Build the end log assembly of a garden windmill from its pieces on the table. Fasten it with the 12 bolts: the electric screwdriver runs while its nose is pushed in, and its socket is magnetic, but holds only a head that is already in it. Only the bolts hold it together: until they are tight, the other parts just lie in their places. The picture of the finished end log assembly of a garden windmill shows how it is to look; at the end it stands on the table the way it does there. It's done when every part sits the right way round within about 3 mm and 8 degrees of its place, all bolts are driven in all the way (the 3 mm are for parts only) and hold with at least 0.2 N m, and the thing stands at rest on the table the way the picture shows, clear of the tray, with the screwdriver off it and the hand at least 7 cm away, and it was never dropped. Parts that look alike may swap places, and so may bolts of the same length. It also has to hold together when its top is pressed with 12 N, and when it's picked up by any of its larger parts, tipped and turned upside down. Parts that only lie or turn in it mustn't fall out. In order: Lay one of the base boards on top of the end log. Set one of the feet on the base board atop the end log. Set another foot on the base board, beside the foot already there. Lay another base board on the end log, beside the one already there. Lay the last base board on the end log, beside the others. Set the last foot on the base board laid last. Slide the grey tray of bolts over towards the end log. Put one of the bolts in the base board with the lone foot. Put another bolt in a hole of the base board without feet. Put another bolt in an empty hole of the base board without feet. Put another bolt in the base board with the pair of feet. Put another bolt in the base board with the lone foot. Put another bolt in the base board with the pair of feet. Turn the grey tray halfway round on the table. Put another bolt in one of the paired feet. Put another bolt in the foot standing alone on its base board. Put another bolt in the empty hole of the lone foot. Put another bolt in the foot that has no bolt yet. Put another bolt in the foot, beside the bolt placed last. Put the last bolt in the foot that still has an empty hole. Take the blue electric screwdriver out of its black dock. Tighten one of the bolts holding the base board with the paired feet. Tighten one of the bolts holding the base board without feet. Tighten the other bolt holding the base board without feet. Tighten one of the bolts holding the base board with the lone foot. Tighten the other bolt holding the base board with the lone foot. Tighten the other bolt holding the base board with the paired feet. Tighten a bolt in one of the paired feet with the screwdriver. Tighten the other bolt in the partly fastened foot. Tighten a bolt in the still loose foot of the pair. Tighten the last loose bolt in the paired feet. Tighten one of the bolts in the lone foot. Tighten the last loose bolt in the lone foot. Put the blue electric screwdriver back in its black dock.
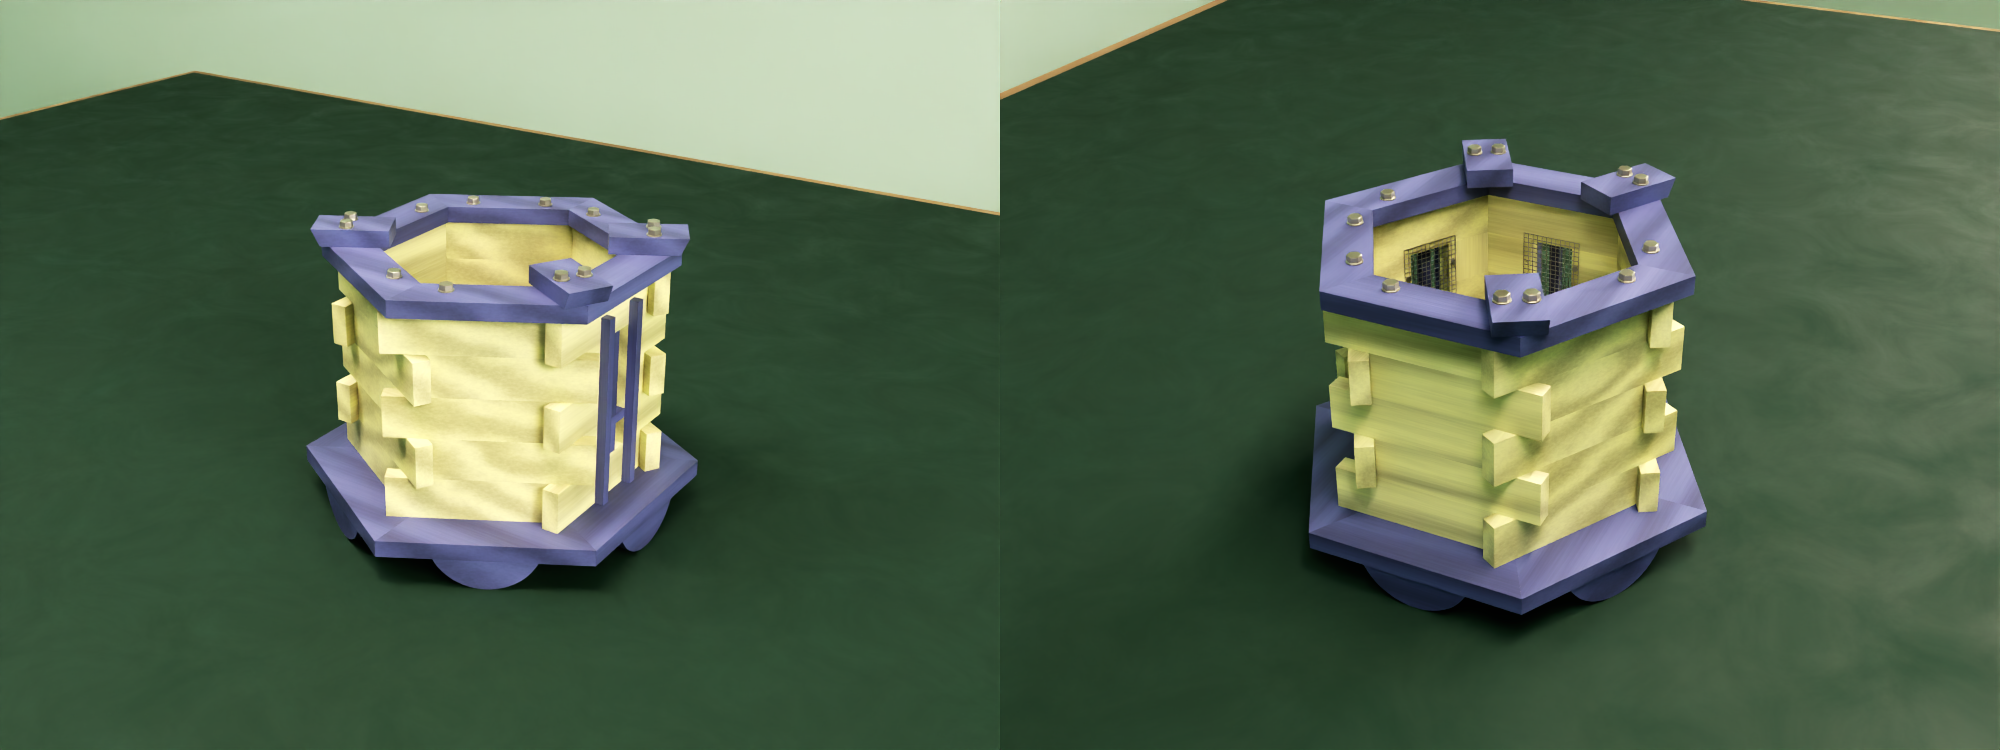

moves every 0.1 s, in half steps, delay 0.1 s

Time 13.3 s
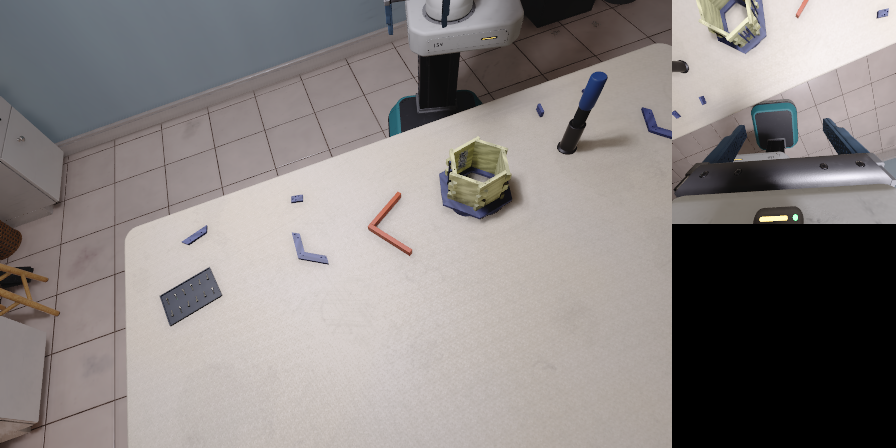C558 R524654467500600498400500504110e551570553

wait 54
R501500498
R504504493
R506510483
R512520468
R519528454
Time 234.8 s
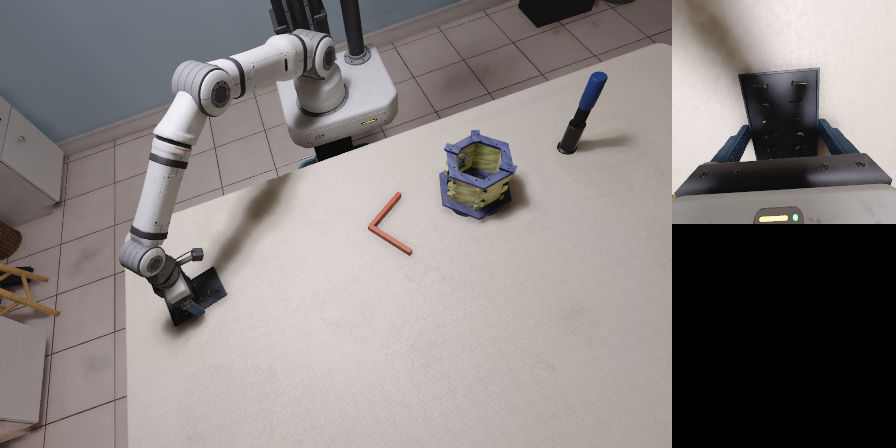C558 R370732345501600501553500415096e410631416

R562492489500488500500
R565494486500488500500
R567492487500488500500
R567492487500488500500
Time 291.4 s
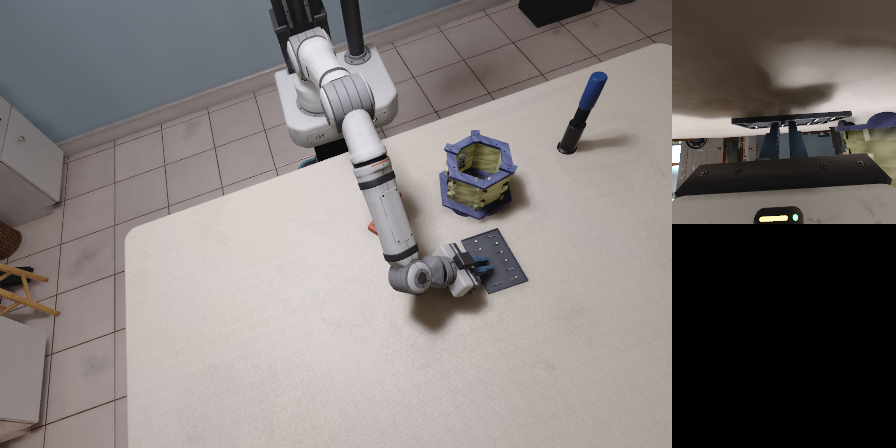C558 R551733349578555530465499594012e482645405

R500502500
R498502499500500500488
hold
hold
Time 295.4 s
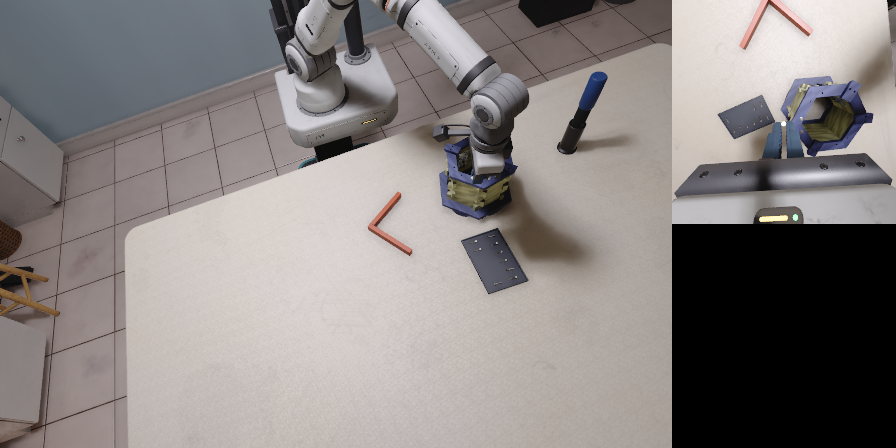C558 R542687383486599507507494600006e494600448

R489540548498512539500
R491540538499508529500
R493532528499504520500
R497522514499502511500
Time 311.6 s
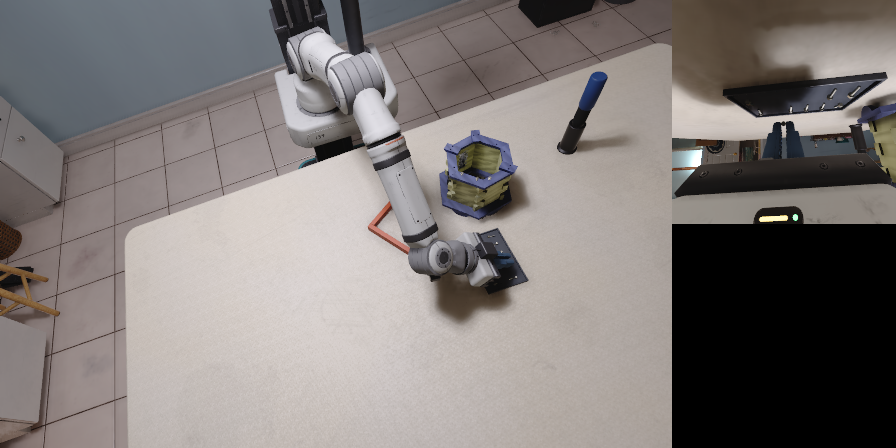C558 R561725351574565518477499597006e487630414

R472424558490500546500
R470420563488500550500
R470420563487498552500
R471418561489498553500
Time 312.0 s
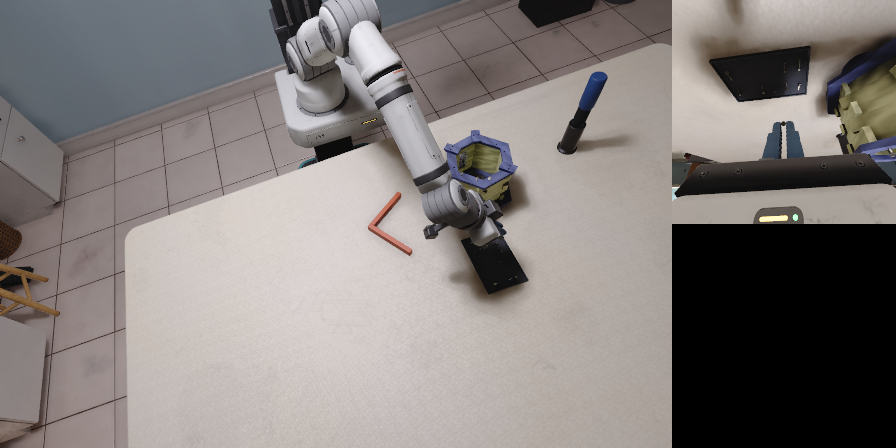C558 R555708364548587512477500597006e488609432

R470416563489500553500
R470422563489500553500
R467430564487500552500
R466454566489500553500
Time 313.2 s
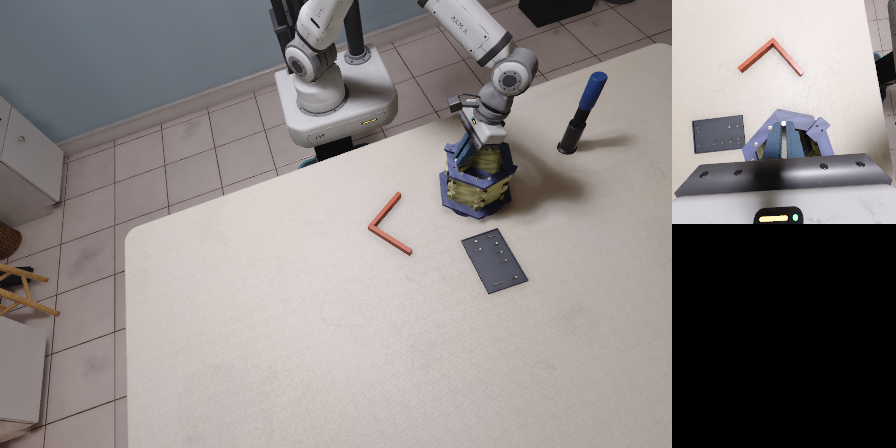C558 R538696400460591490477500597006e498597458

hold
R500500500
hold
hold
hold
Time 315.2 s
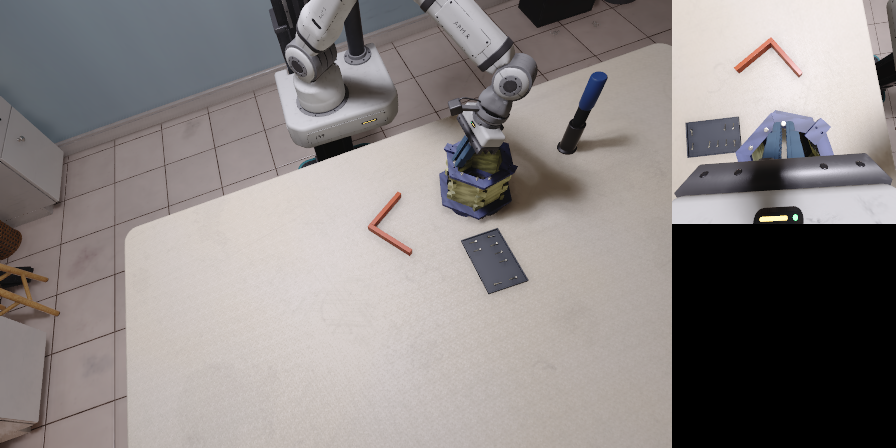C558 R538698400459591491477499597006e499598457

hold
R499504502
R499502502
hold
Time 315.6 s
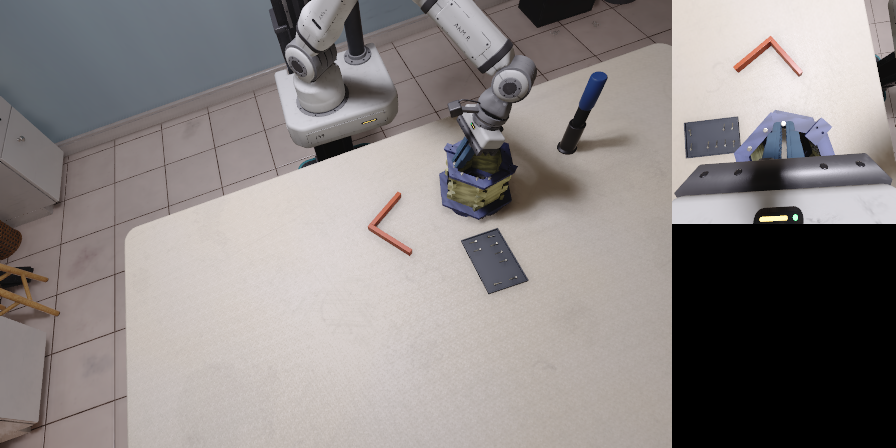C558 R538699401459591491477500597006e499598457

R503500499
hold
R500502500
hold
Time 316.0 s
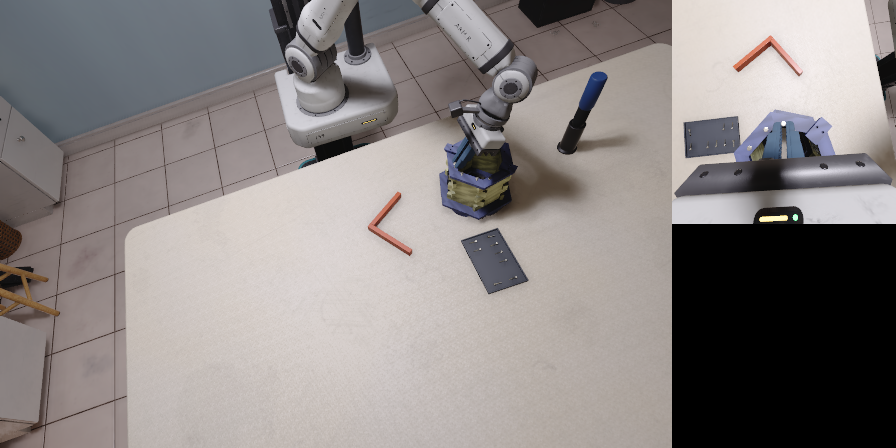C558 R538700400459591491477499597006e500598457

hold
R500500500
hold
hold
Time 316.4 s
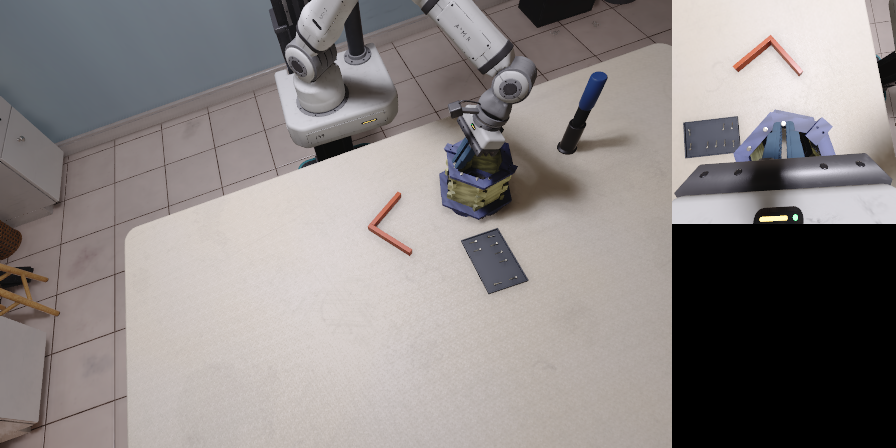C558 R538700400459591491477499597006e500598457

hold
hold
hold
hold
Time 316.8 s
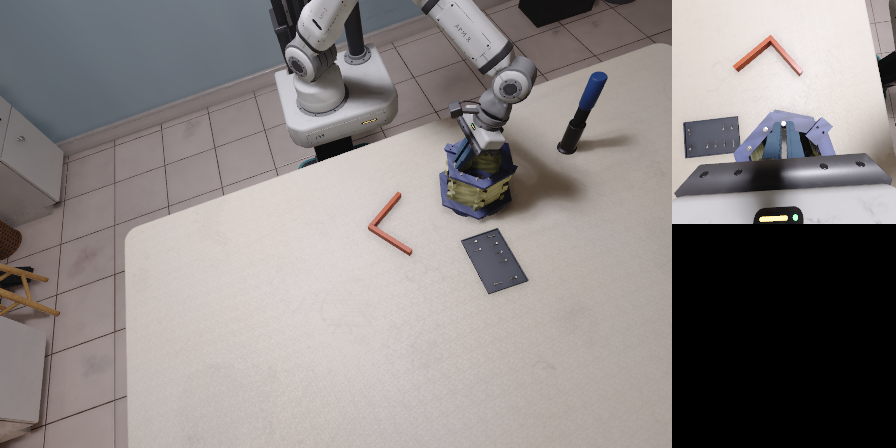C558 R538700400459591491477499597006e500598457

R500502500
R500504500
hold
R499502502500500500514
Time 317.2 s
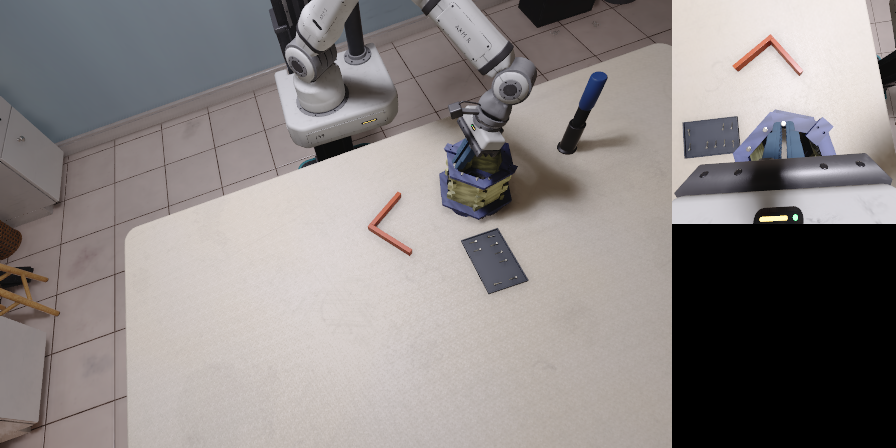C558 R538700400459591491477499597006e500599457

R499500502500500500506
hold
hold
hold
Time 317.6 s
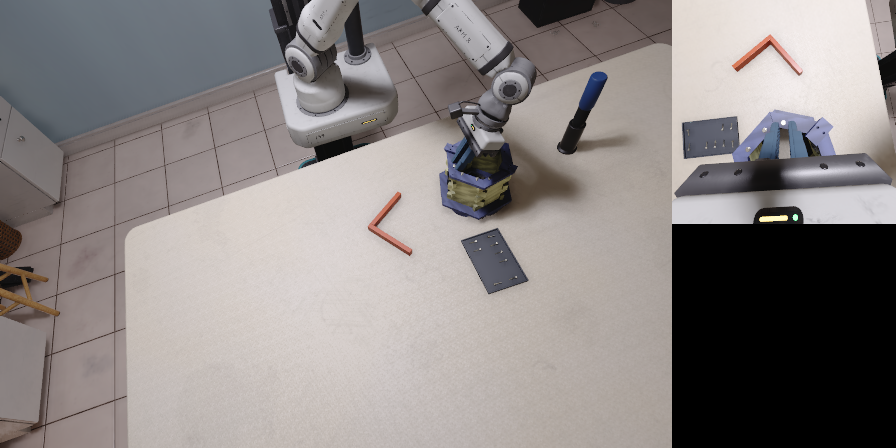C558 R538700401459591491477499597012e500599457

hold
hold
hold
hold
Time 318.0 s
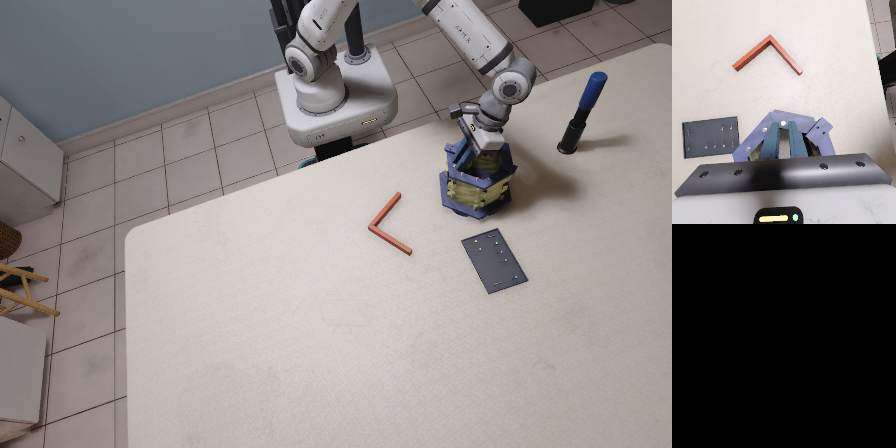C558 R538700401459591491477499597012e500599457

hold
hold
hold
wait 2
R498496499
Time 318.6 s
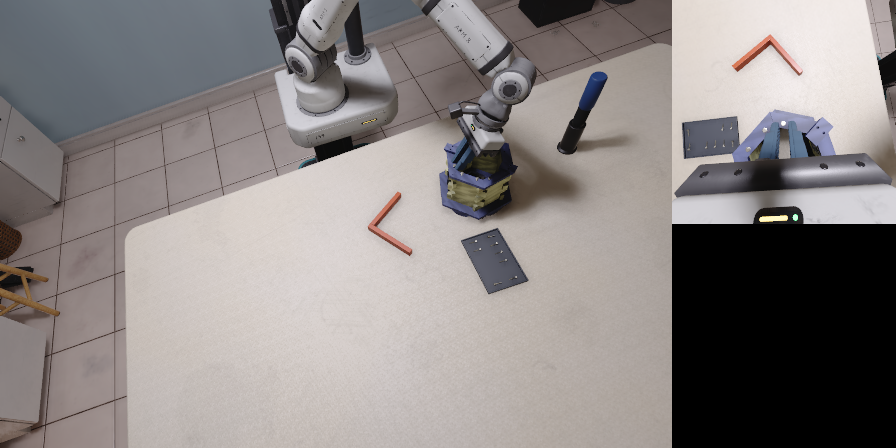C558 R538700401459591491477499597012e500599457

R499490497501500498500
R501484494502500496500
R503478486502500492500
R504472471503500486500
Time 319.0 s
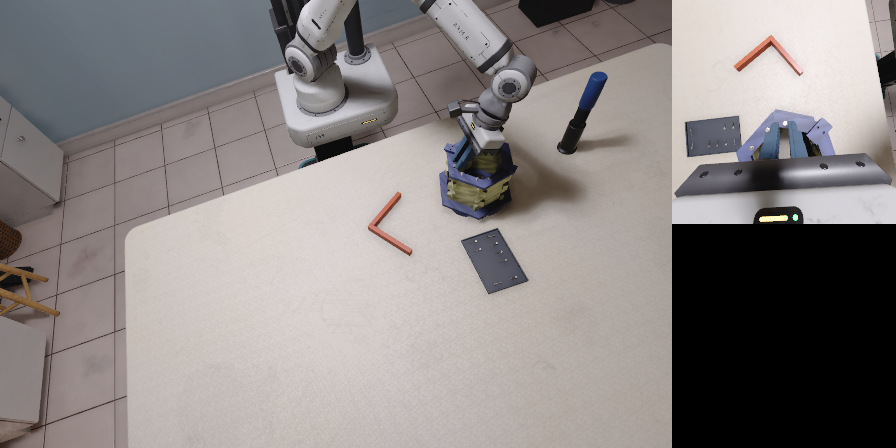C558 R538697399462592492477499597012e498598457

R506470454506500476500
R511476436509500464500
R513488421511500456500
R514506413511500452500
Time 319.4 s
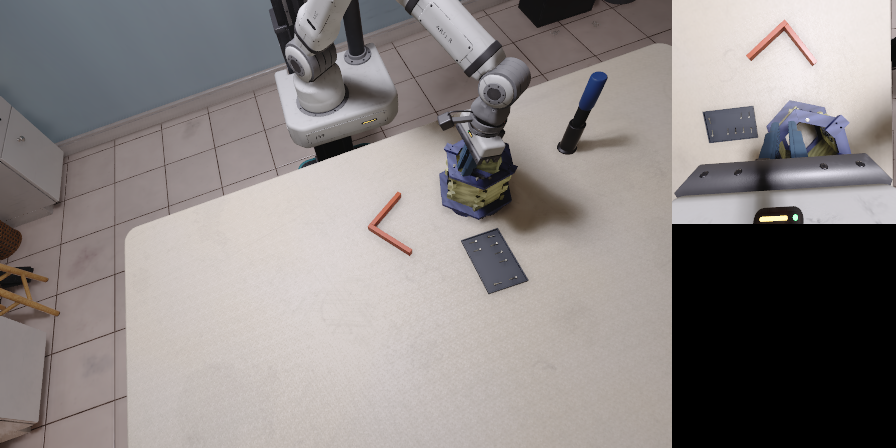C558 R540693386485599498477499597012e492597451

R514526413512500450500
R515546418513500448500
R515560422511500447500
R514568424511500447500
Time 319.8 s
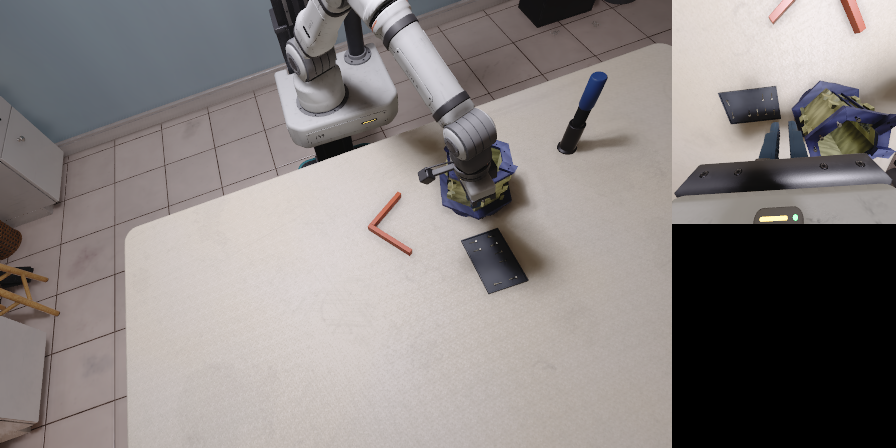C558 R543702368522597507476498597012e487604437

R514570424512500446500
R514570424514500447500
R512566425513500448500
R512564425513500448500
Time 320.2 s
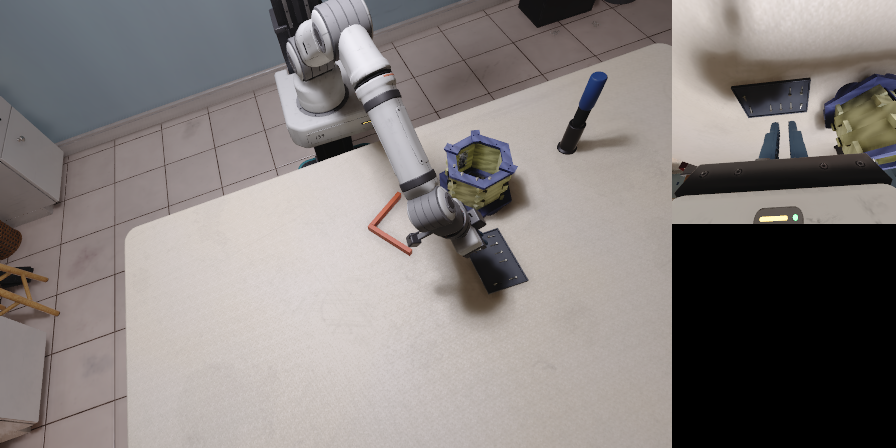C558 R546716351556581516475498597012e483621418

R511560431511500452500
R510552442510500458500
R509538457508500468500
R506524471505500478500
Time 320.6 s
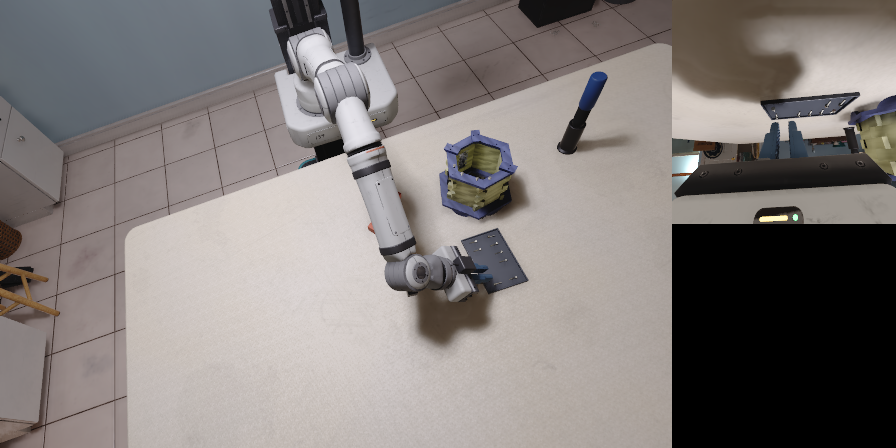C558 R548727338578559522474499597012e479644404

R505514487503500486500
R502506496
hold
hold
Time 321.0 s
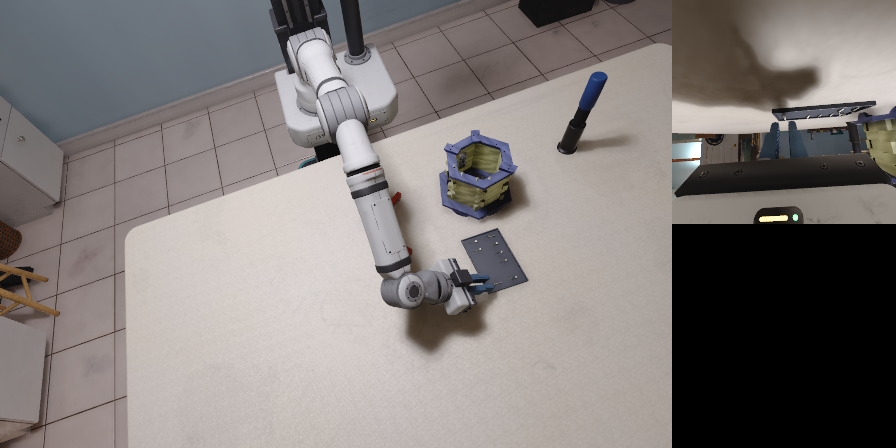C558 R548729336581554522474499597012e479650402

hold
R500500500
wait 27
R502500501
R505500503496500498500
R513502505494498499500
R521506507492496498500
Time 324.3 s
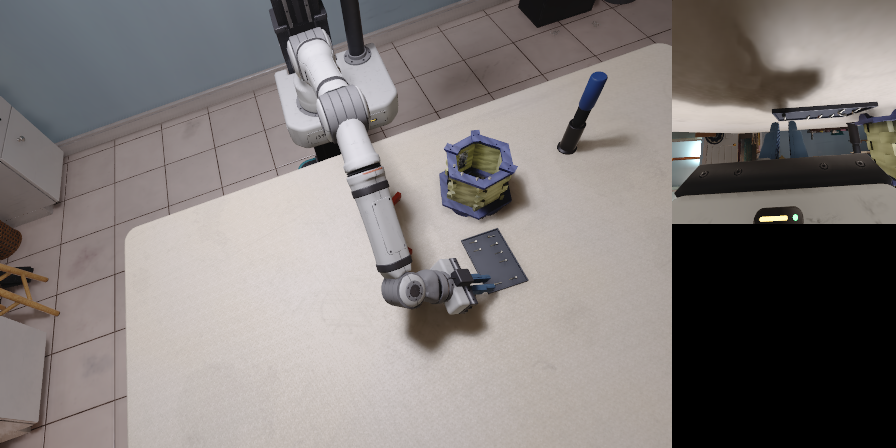C558 R550730337581554521473502596012e479649403

R525510508490494497500
R520512508490496497500
R512510506494498499497
R505508503
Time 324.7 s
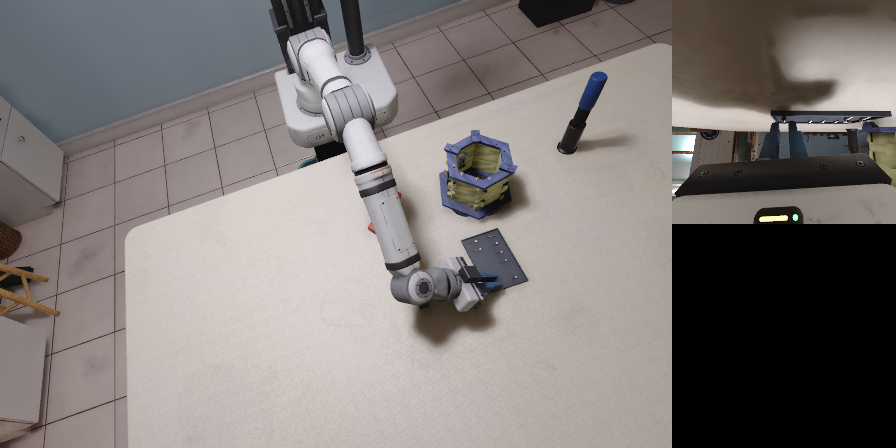C558 R554732338581554521471508595012e482650403

R502506501
hold
R500500500
R500500500503500499500
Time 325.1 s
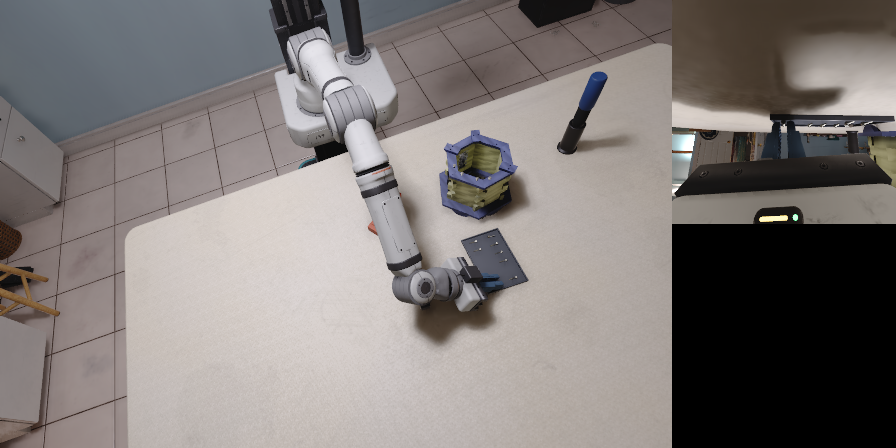C558 R554733338581554521471508595008e482651403

R500502500506500501500
R500502500510500503500
R498502499510500503500
R500504500508500502500
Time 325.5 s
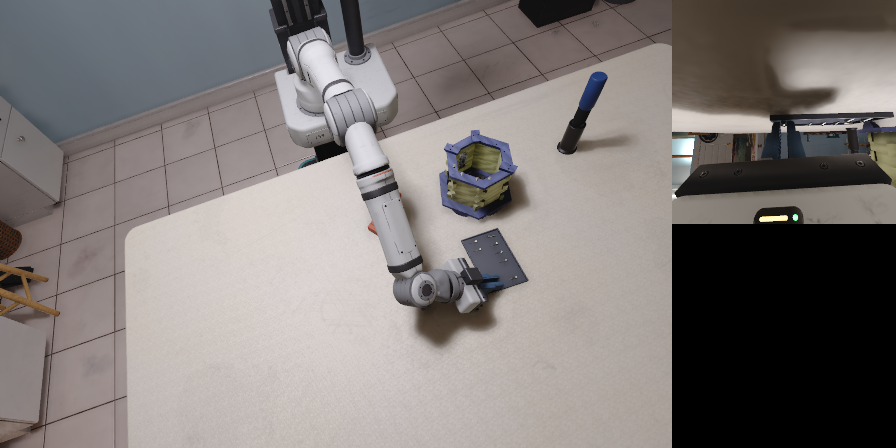C558 R554733338581554524470502595008e482653402

R500504500505500503500
hold
hold
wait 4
R499500502
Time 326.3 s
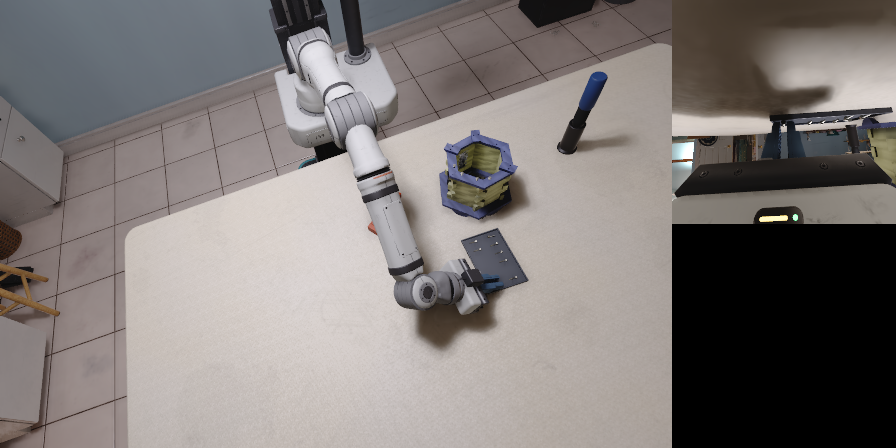C558 R554733338580554525470500595008e482654402

hold
R499502502
R499504502
hold
R499506502
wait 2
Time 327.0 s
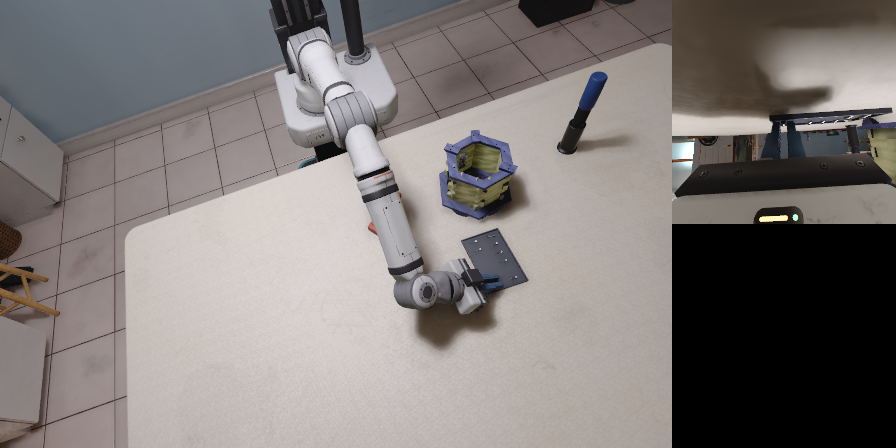C558 R554733338581554525470500596009e482654402

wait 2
R499504502
R498502504
R497500505
R498502504
R499504502
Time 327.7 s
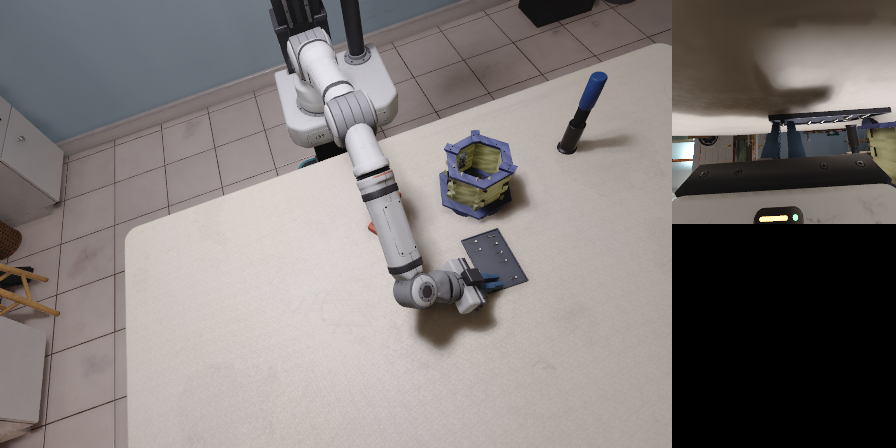C558 R554733339580554525470500596008e482654402

R500502500
hold
hold
R500500500
hold
hold
R500500500500500500492
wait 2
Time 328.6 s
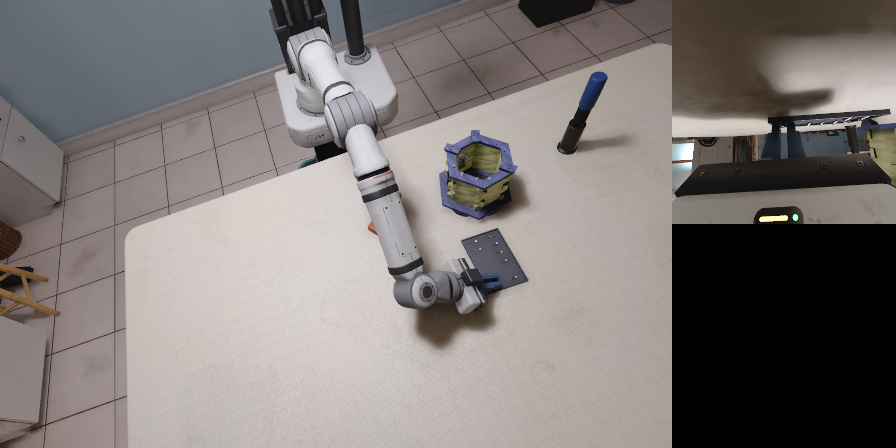C558 R554733339580554525470499596008e482654402

hold
hold
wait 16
R499496502
R501490503499500502500
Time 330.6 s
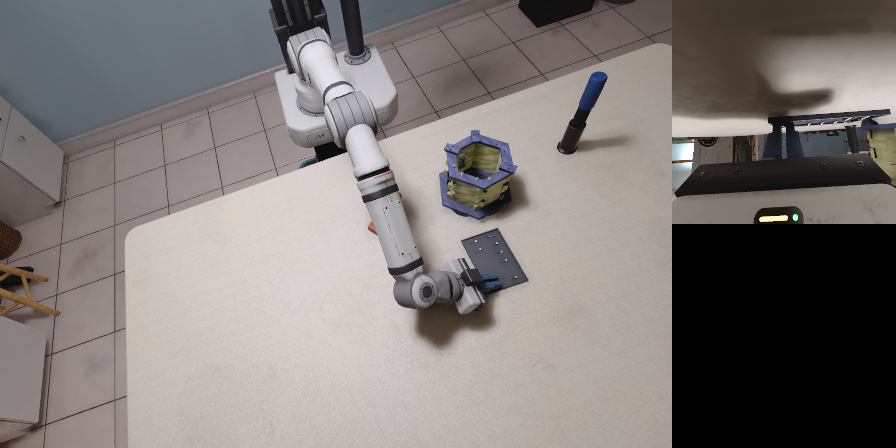C558 R554733339580554525470499596006e482654402

R503480511499500506500
R507468522498498512500
R509454536495498522500
R511442548493498530500
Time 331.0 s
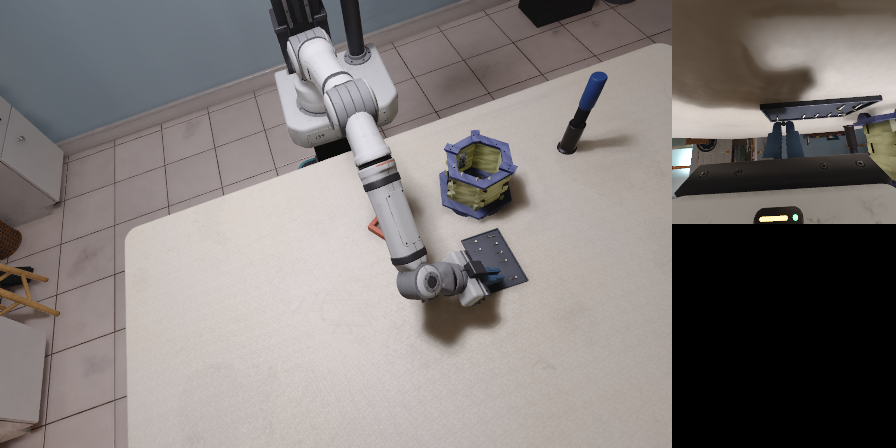C558 R555727343575562525470498595006e484643406

R513434563492496537500
R513432572491496543500
R512430576490496546500
R512426576490496546500
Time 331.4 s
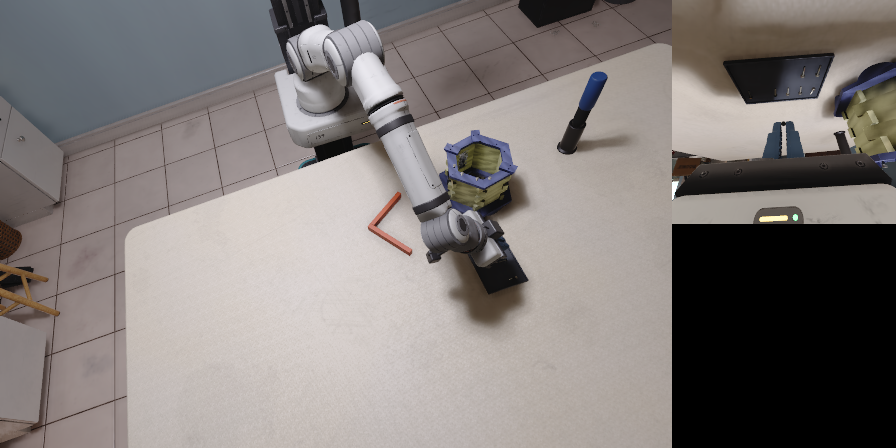C558 R558712358553582521469496595006e489621421

R513426574491494545500
R512426573491496545500
R513426574491496547500
R512426576491496547500
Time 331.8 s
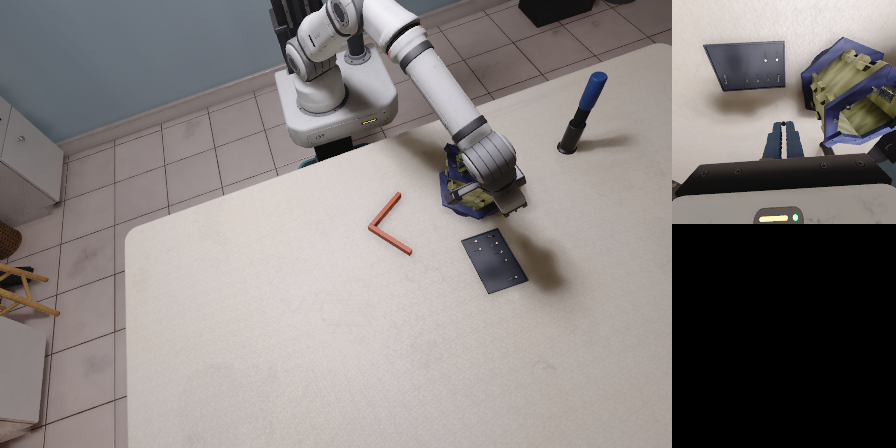C558 R560696374522596515468492595006e495608437

R513438574490496546500
R513452574490496546500
R516478578492496546500
R517502581492496546500
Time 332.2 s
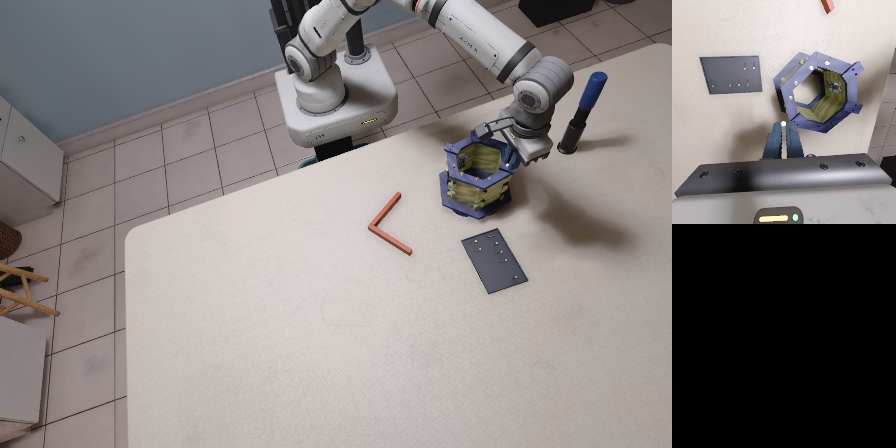C558 R563686390489599508469489594006e503606448

R514524577491498543500
R515540571491498538500
R511544557493498530500
R509538543495498522500
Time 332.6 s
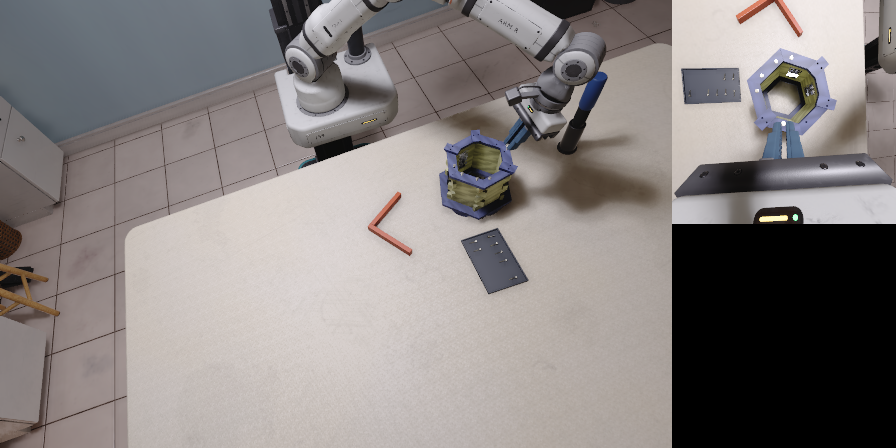C558 R567693405462592502471486595006e514611454

R505526525498498512500
R503518511
hold
R499502502500500500500
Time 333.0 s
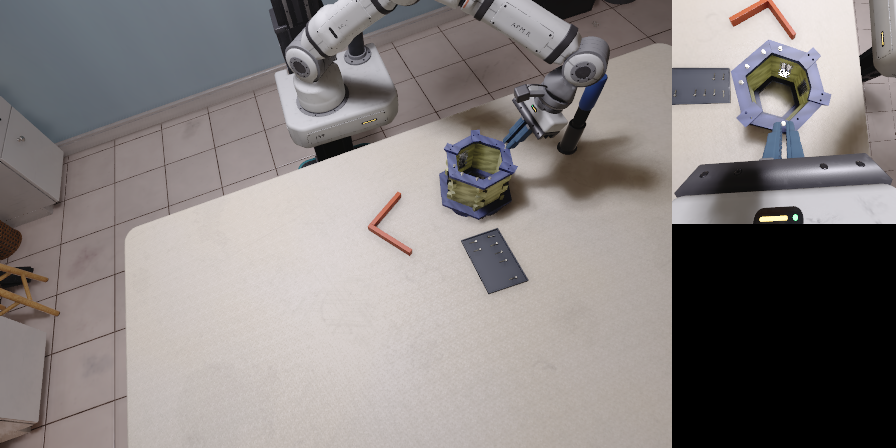C558 R568697409457590501471485595006e518613455

R500500500
hold
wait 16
R500502500
R500508500
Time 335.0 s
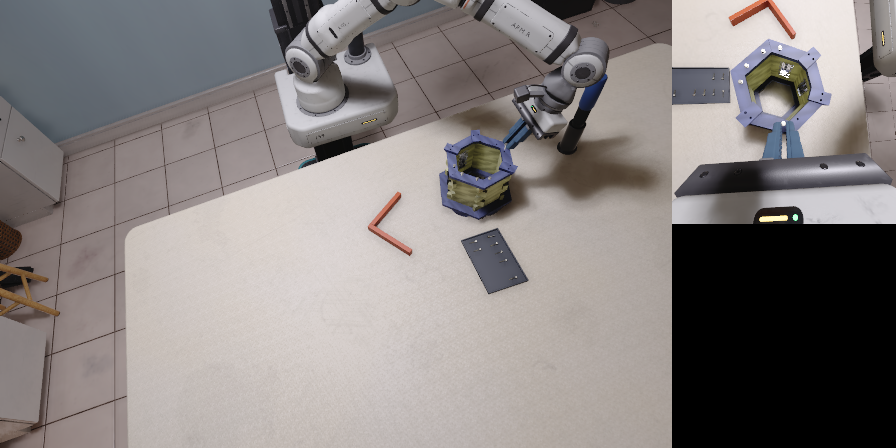C558 R568697408457590500471485595006e518614455

R500512500
R500510500
R500506500
hold
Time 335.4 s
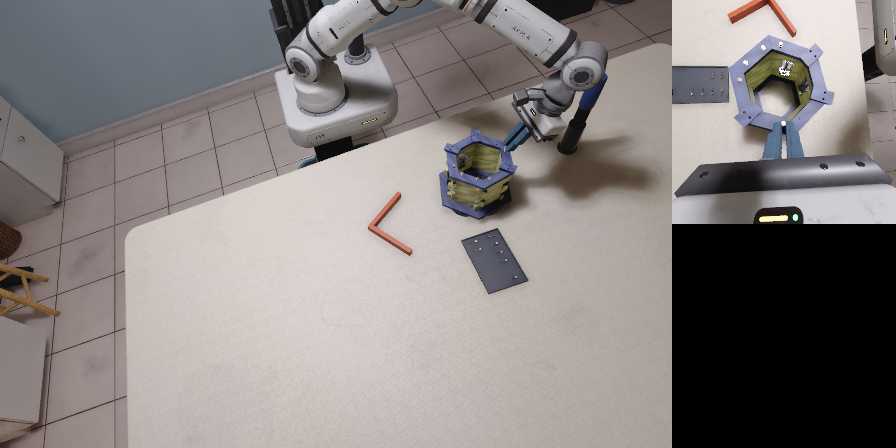C558 R568699408457590500471485595006e518614455

R500502500
hold
R497500501
hold
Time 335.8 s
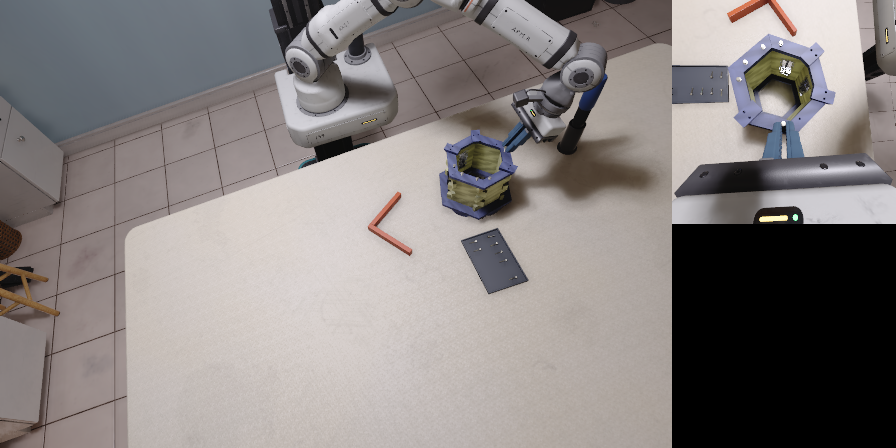C558 R568700408457590501471485595006e518614455

R498500499
R500502500
hold
hold
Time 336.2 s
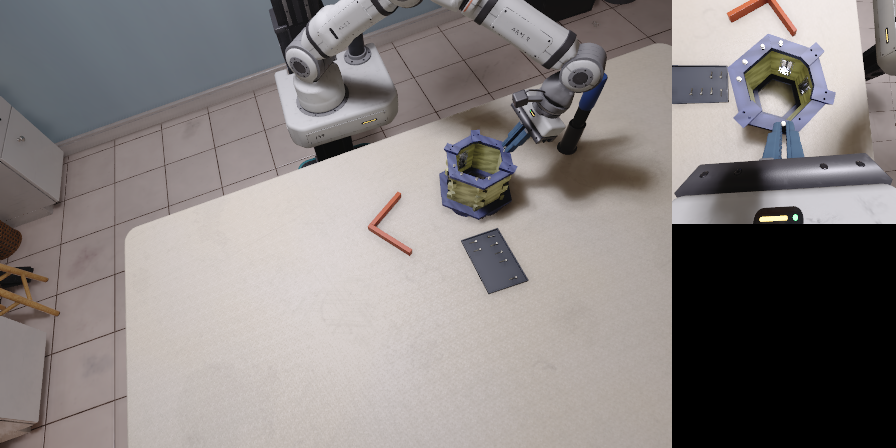C558 R568700408457590501471485595006e518614455

hold
hold
hold
hold
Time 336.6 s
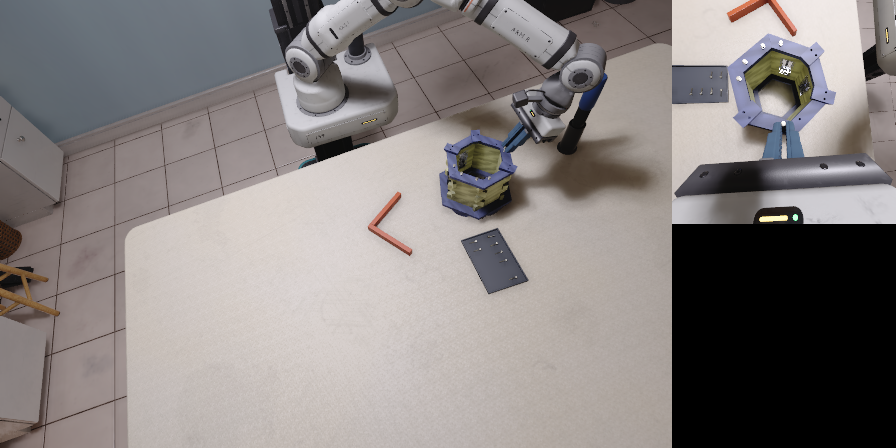C558 R568700408457590500471485595006e518614455

hold
hold
R500502500
R500504500
